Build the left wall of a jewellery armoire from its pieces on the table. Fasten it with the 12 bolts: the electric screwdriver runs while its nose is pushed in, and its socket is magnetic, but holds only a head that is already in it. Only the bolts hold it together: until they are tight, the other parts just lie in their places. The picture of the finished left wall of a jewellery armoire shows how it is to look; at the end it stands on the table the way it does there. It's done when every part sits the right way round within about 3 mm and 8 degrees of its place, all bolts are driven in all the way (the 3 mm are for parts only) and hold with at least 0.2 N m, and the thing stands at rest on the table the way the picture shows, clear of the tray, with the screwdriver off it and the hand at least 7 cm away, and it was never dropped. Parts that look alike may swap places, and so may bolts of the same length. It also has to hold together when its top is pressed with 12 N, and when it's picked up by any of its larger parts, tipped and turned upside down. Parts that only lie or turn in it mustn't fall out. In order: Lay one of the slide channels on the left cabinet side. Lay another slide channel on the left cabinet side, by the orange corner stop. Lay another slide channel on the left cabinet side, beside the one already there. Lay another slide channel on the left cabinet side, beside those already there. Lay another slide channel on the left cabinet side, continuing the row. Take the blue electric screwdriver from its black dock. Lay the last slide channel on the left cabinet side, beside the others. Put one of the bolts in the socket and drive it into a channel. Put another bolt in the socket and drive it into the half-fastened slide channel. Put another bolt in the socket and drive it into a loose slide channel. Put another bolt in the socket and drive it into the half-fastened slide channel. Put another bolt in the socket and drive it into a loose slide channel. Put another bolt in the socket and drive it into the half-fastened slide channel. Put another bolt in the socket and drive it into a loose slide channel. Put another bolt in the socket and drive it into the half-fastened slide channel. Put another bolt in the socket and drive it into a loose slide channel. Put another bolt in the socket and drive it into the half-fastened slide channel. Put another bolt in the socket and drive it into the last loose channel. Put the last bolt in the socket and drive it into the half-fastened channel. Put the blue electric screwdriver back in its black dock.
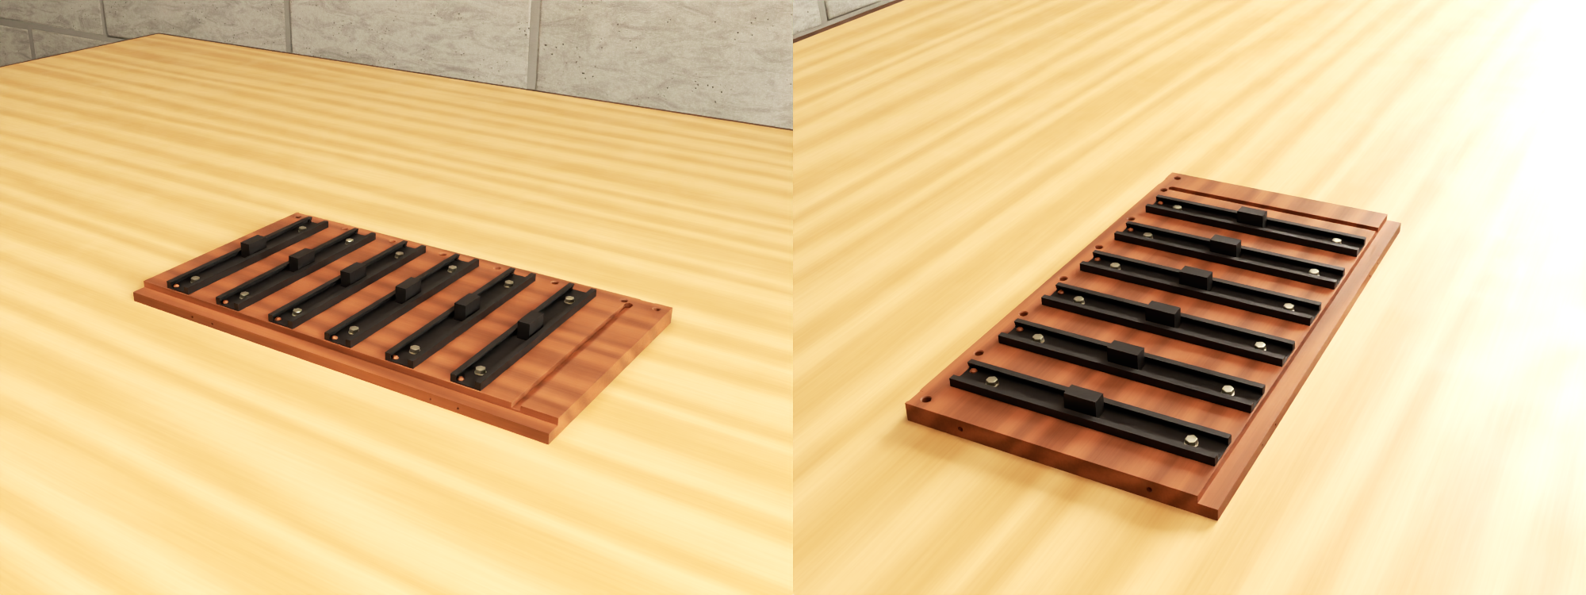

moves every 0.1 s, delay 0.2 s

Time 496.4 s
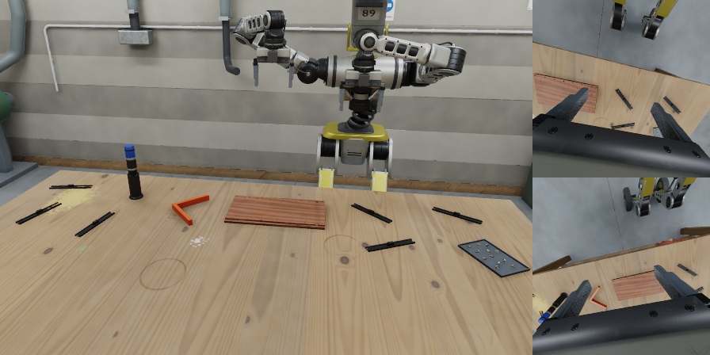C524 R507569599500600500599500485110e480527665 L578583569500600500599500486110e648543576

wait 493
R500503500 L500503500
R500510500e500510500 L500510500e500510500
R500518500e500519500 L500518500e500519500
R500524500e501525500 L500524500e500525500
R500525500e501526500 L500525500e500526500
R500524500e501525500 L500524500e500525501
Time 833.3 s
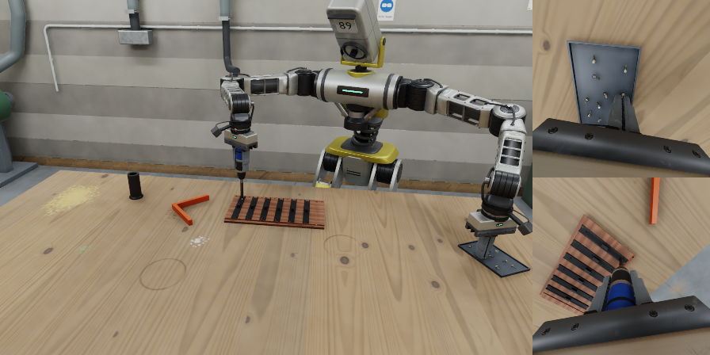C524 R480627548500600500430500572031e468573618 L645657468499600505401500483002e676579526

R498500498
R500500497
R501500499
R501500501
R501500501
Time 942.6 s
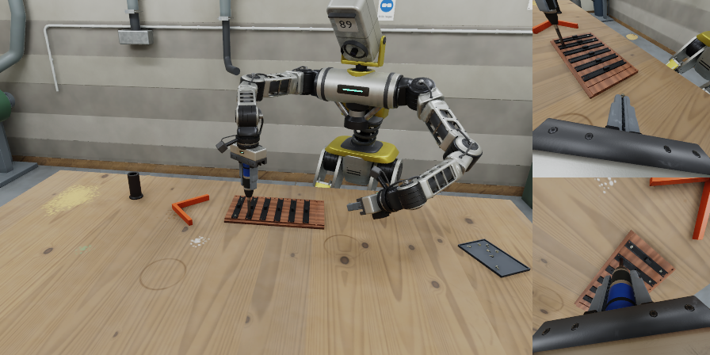C524 R487629518501600500430500572031e488569590 L561641510445549568580508560002e645603520

L451493524514495508500
L451493524513495508500
L454494522512496508500
L459494520512496507500
L468496515510497505500
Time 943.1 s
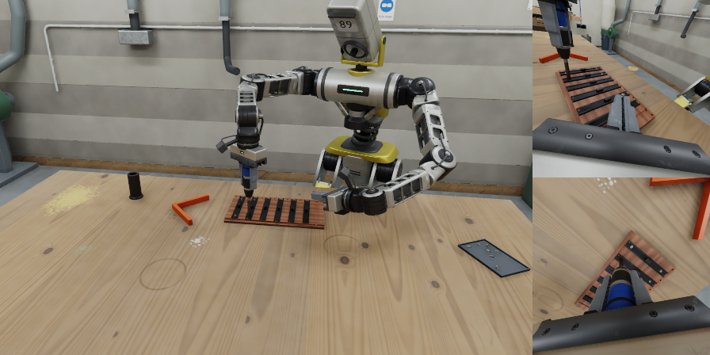C524 R487629518501600500430500572031e488569590 L535637523435523572574503567002e630612524

L479497510506498503500
L489499504
L496500501501499501500
hold
hold
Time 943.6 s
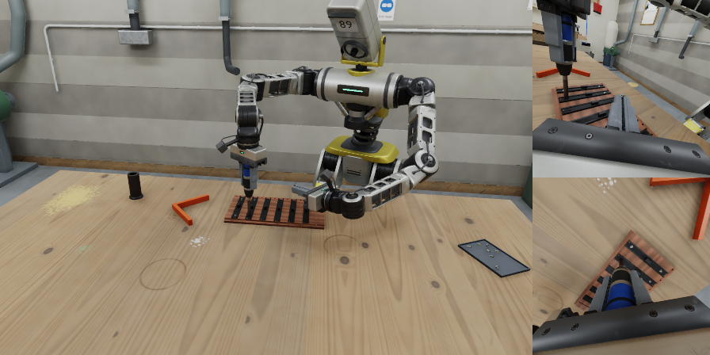C524 R487629518501600500430500571031e488569590 L522635529431510571572500570002e619616529

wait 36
R500503500
R499502502498500501500
R500501505494500501500
R500501509490500501500
R500502513486500502500
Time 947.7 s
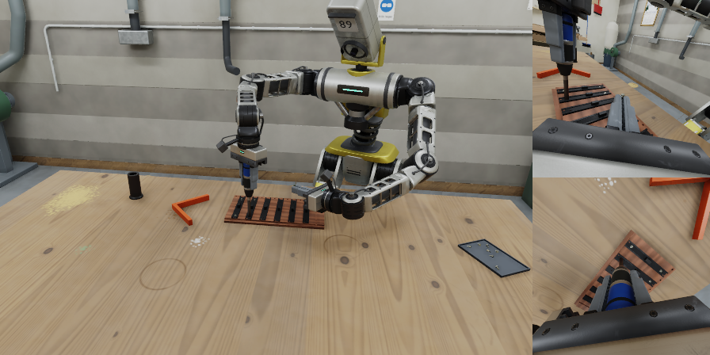C524 R487629518500600499430501571031e487568590 L523635529430509571572500570002e620616529

R501503516483501503500
R501504517482501503500
R501505516483500502500
R501504515484500502500
R501500512487500502500
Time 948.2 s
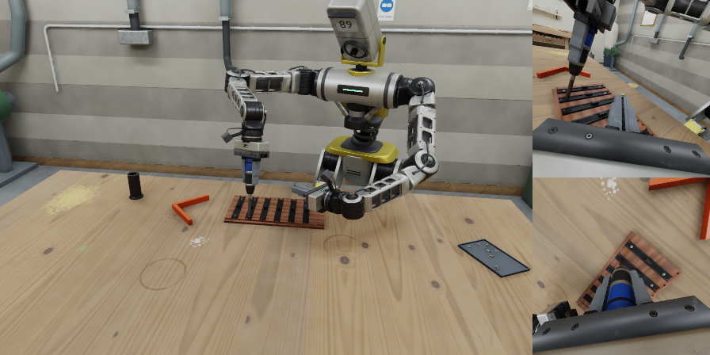C524 R488629525497596473430517569031e473568609 L523635529430509571572500570002e620617529

R501493509492500501500
R504485504
R509478501501500500500
R516474499506500499500
R526472499510500499500
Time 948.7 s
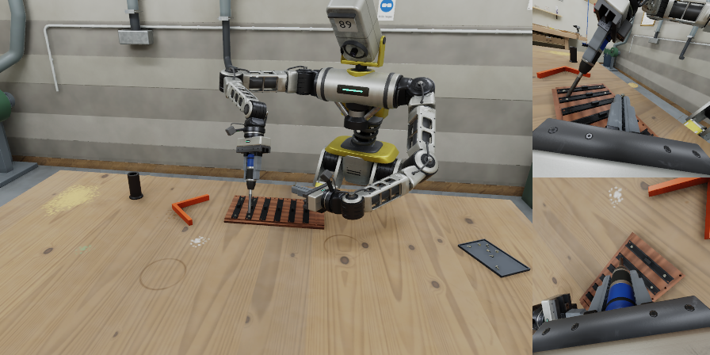C524 R489628531495589455429529565031e467568622 L522635529430509571572500570002e620616529

R535471499513500499500
R541471498515500498500
R543471497516500497500e526477462
R543472498517500498500 Le501498497
R539474499516500498500
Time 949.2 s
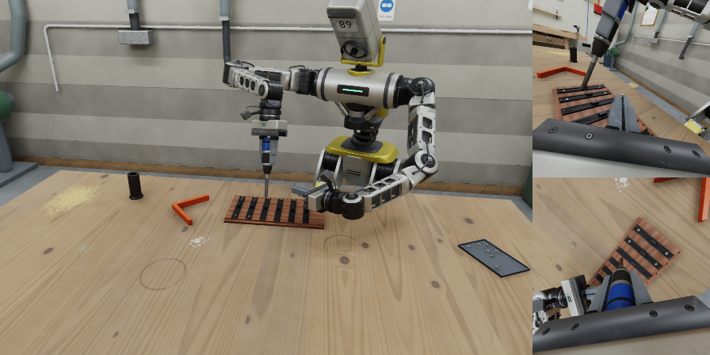C524 R504613530497596472430518569031e473560610 L522635529430509571572500570002e620616529

R533481499513500498500
R524489500509500499500
R513495500505500499500
R505498500
R501501500
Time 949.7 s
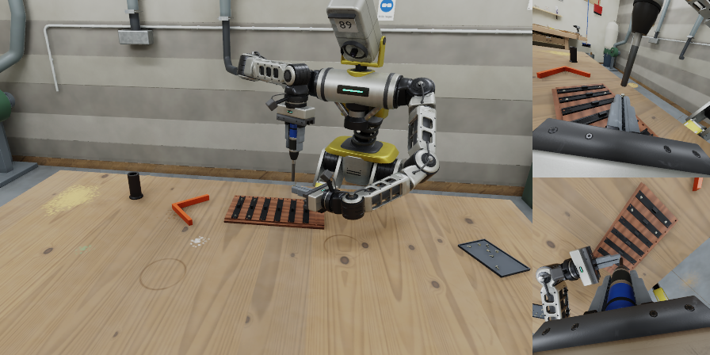C524 R523602530500600498430501572031e488551594 L522635529430509571572500570002e620616528

hold
hold
R500499500
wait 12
R500500500
R499501499
R497503498
